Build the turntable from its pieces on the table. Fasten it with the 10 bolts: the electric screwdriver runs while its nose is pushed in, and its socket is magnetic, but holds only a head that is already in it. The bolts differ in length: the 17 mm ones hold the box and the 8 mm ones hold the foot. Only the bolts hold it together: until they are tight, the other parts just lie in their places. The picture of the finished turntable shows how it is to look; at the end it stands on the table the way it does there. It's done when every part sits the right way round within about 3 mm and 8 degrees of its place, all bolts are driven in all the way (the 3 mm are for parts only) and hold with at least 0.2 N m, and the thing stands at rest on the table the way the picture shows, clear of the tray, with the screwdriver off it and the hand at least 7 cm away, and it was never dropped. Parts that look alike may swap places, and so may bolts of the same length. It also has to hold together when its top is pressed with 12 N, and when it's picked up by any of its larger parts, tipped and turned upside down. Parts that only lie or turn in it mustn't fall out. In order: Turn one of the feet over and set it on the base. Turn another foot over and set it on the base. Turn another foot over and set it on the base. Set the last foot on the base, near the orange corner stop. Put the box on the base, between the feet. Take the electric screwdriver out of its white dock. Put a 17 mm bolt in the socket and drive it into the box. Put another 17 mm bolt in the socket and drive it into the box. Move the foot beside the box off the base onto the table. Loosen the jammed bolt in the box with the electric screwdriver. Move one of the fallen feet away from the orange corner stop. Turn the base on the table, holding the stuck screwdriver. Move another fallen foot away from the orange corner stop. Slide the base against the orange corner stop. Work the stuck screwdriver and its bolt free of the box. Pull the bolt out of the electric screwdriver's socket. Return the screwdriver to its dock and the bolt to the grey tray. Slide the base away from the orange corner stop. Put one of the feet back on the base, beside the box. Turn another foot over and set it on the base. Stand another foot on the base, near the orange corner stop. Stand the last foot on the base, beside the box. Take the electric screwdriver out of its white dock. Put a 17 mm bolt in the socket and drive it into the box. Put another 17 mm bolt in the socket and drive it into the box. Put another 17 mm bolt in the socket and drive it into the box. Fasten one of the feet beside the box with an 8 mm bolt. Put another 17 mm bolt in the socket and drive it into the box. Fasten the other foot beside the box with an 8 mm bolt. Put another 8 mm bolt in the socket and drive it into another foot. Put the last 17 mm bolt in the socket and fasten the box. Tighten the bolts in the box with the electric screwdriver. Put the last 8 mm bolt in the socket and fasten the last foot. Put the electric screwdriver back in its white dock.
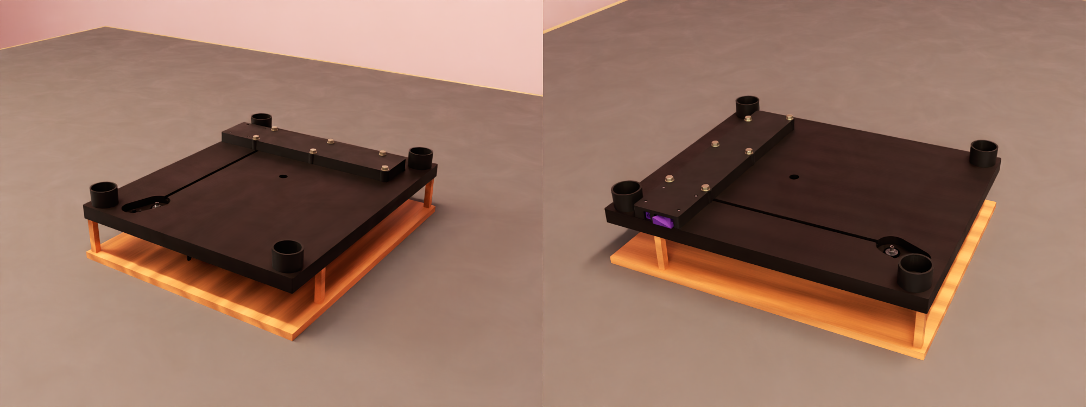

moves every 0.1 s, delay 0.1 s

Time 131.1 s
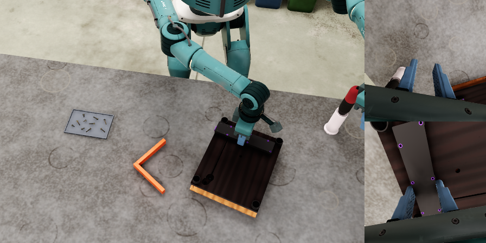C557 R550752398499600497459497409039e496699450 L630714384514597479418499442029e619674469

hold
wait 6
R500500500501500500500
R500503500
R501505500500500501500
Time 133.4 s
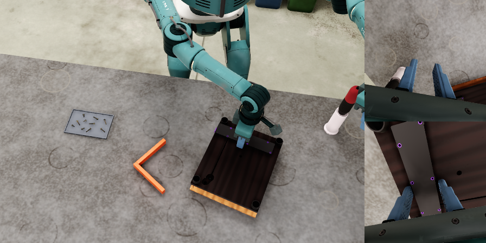C557 R550754398498600499459498409048e498700450 L630714384514597479418499442029e619674469

hold
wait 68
R500499500 L500500501500500500533
R500492500 L501499507497503499500
R500484500 L502499514495505499500
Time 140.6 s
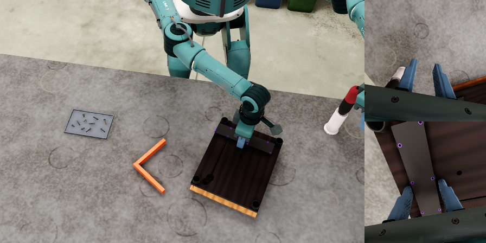C557 R550753398498600499459498409048e498699450 L630714384514597479418499443039e623672471

R501480500 L502498521493507499500
R500483500 L500497525491509498500
R500485500 L499497530490511498500
R499488500 L500497534489512498500
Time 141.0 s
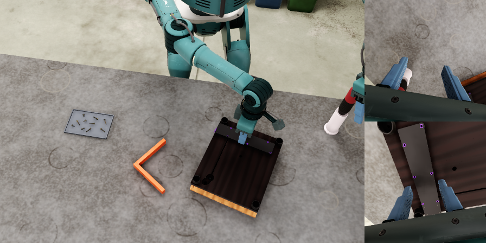C557 R550746398498600499459498409048e499695451 L631713394514593465412496453062e641667488

L502497540486514498500
R500499499 L503499544484517497500
L503504544482520496500
R500500500 L502510541480523496500
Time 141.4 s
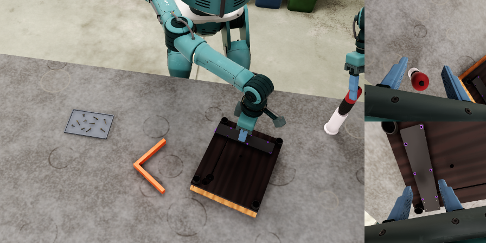C557 R550743398498600499459498409048e500694451 L632712409508584446404491472062e656672507

L501515535478524496500
L501519526478523496500
L500523513481520496500
L498524501485515497500
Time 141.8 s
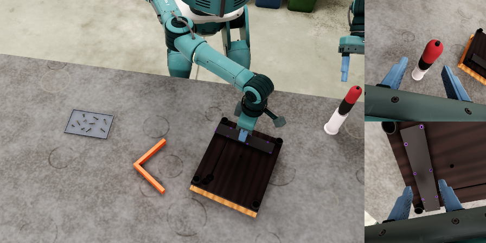C557 R550743398498600499459498409048e500694451 L632717423489561422401494509062e668696535

L497519492492508498500
L497512488
L498506491
hold
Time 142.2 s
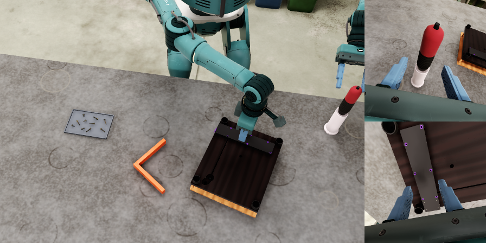C557 R550743398498600499459498409048e499694451 L631725421480550416403500523062e668701539

hold
hold
hold
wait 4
L498504493
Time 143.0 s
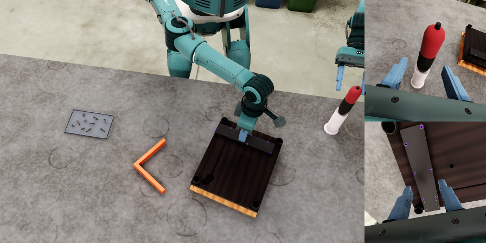C557 R550743398498600499459498409048e500694451 L631725420480550416403499523062e668700538

L496510483
L494514476e499489474
Re498498500 L494514474
L495511478e497494476
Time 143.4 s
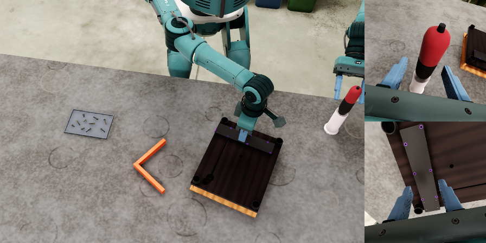C557 R550743398498600499459498409048e499694451 L629731411480551416403499523062e667694527

Re498498500 L496508484499501500500
L499507491
hold
hold
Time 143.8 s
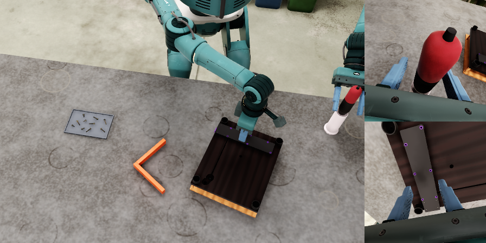C557 R550743398498600499459498409048e500695451 L628733406480550416403500523062e666694522

hold
L500501500500500500460
L500500500500500500460
L500500500500500500460
L500500500500500500460
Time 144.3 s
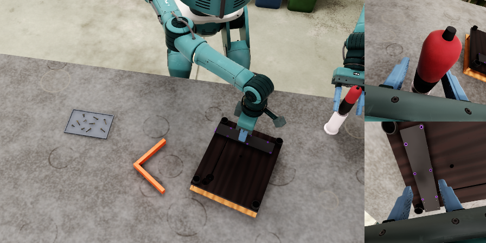C557 R550743398498600499459498409048e500695451 L628733406480550416403500523053e666694522

L500500500500500500466
hold
hold
hold
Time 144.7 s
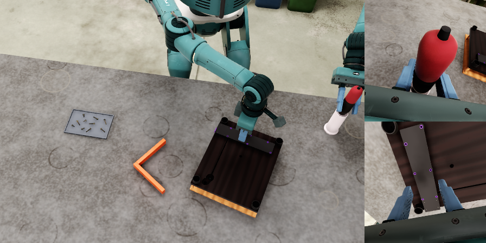C557 R550743398498600499459498409048e500695451 L628733406479550416403499524035e666694522

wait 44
R500500500500500500462
R494501501499503499500 L501494500
R483503502498506499500 L501484499
R470504504497510498500 L501471500
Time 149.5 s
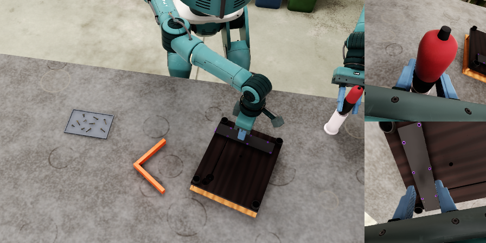C557 R547744398499600497455497411027e492695449 L628731406480550416403499523035e666694523

R460505507496514498500 L500463501500500500500
R454506509496516498500 L499461501
R452507510496517497500 L499461501
R452507509496517497500 L500462501
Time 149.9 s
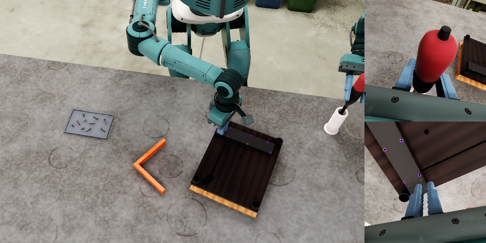C557 R528747402501600490435493424009e465696448 L628715406479550416403499524035e666691524

R451506508496518498500 L500462500e498487498
R452505508496517498500 L500467499
R452506507496517497500 L500474499
R452507507496517497500 L500485500
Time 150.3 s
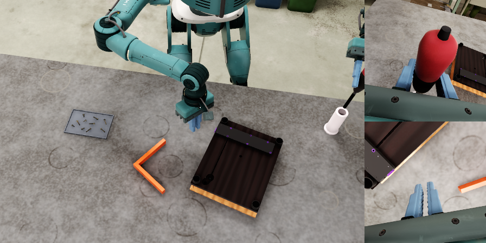C557 R507749405501599483417492444009e443697455 L628701406479550416403499524035e665687523

R452506507496517498500 L500493500
R452505507496517498500
R452505508496517498500
R452505509496517498500
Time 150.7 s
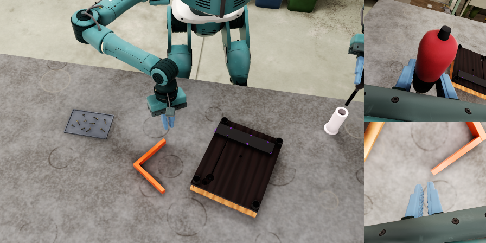C557 R486752408499597477405492468009e425699466 L628699406479550416403499524035e665686522

R452506509496517498500
R451507509495517498500
R451507509495517498500
R451506508496517498500
